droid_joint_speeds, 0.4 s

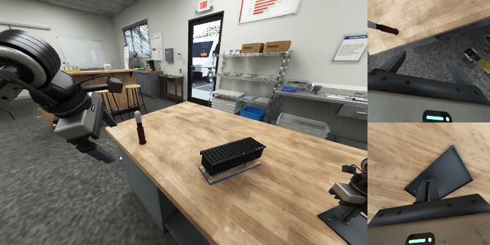R joints 89 61 -109 74 -85 72 11, 473 -436 16, -3 0 -100, 3 -100 -1, 6. L joints 97 76 -59 134 -83 102 -2, 347 281 289, 42 0 -91, -78 -51 -36, 108. Torso joints 336. Base. Camera 129 22 479, 87 22 -45, 24 -97 0

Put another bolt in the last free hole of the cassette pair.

[0.02, 0.03, 0.00, -0.07, 0.03, 0.03, -0.11, 1.00, 0.00, 0.00, 0.00, 0.00, 0.00, 0.00, 0.00, 0.02, -0.001, 0.000, 0.000, 0.000]
